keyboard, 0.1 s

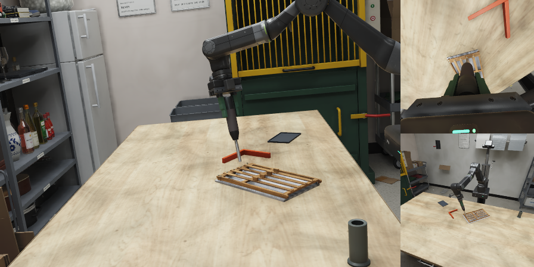R 70 344 1670, 10 95 -30, 88 5 46, 36. Base. Camera 1312, -3 24 97, 99 11 0

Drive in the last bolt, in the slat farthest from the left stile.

> d8 r3 s6 i3 j2 x10
